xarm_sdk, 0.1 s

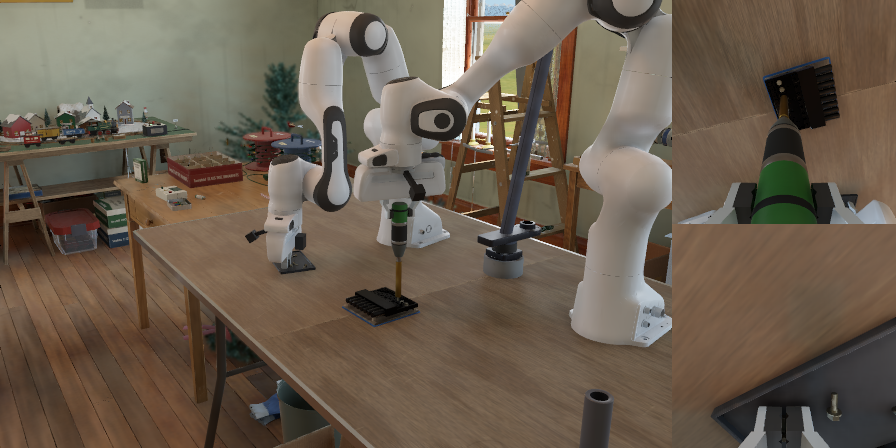R 455 -342 17, 2 -2 -100, -69 -72 0, 3. L 362 35 231, 0 0 -100, 97 -26 0, 35. Camera 1202 1146 635, -50 -82 -30, -85 52 -2
right.set_servo_cartesian([455.0, -341.8, 16.6, 179.9, -1.9, -43.6])
right.set_gripper_position(27)
left.set_servo_cartesian([362.5, 34.9, 231.2, 179.8, 0.1, 75.1])
left.set_gripper_position(371)

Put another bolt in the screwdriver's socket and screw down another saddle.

right.set_servo_cartesian([455.0, -342.5, 16.5, 179.9, -1.9, -43.7])
right.set_gripper_position(2)
left.set_servo_cartesian([362.5, 35.5, 232.3, 179.8, 0.1, 75.1])
left.set_gripper_position(0)
